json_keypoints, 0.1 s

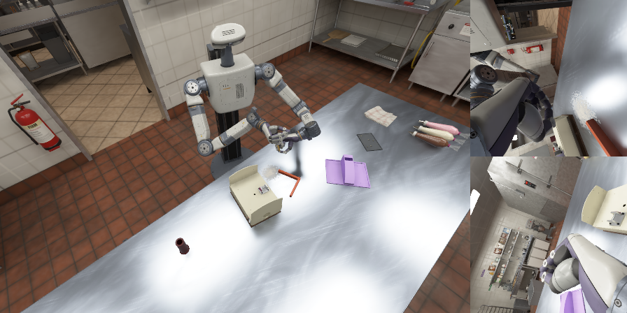R 541 134 296, 59 78 20, 81 -55 -21, 0, tips 15 31 122, 20 38 121, 4 34 118, -10 38 74, -22 37 73. L 482 137 97, 44 -71 -54, 86 52 2, 0, tips 17 -39 107, 19 -52 108, 7 -43 71, -10 -40 63, -22 -40 56. Base. Camera 1245 -323 1075, -64 17 -75, 32 94 -7
{"right": {"points": [470.0, 39.4, 272.4, 532.6, 139.0, 298.1, 548.7, 128.0, 293.8], "thumb": [14.9, 30.5, 122.5], "index": [20.4, 38.1, 120.7], "middle": [4.4, 33.7, 117.9], "ring": [-10.0, 38.3, 74.5], "little": [-21.8, 37.4, 73.0]}, "left": {"points": [428.5, 222.2, 162.7, 490.1, 141.8, 97.5, 473.0, 131.5, 97.1], "thumb": [17.5, -38.8, 106.6], "index": [19.1, -51.5, 107.9], "middle": [6.6, -43.5, 70.5], "ring": [-9.7, -40.2, 62.5], "little": [-21.6, -39.6, 56.3]}, "base": [0.0, 0.0, 0.000]}

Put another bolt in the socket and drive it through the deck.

{"right": {"points": [469.8, 39.4, 274.3, 532.5, 139.1, 299.4, 548.6, 128.0, 295.1], "thumb": [17.2, 46.6, 117.5], "index": [15.7, 26.0, 112.3], "middle": [4.4, 33.0, 117.5], "ring": [-10.1, 39.9, 65.7], "little": [-21.5, 39.5, 59.3]}, "left": {"points": [428.3, 222.1, 162.8, 489.9, 141.8, 97.7, 472.8, 131.5, 97.3], "thumb": [17.4, -39.7, 106.4], "index": [19.1, -49.9, 106.7], "middle": [6.5, -43.5, 70.4], "ring": [-9.7, -40.3, 62.4], "little": [-21.3, -39.6, 56.7]}}
